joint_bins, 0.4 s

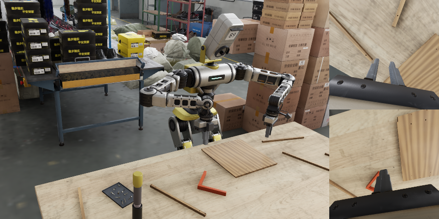R joints 80 65 -84 123 79 -86 58, 385 -250 135, 12 0 -99, 0 100 0, 0. L joints 80 53 -92 116 80 -83 90, 387 201 85, 0 0 -100, 45 -89 0, 28. Torso joints 373. Base. Camera 1479 -1127 897, -80 46 -39, 48 88 5

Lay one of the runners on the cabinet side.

132 138 133 135 131 126 124 0 124 167 136 139 131 127 188 87 128 128 128 128
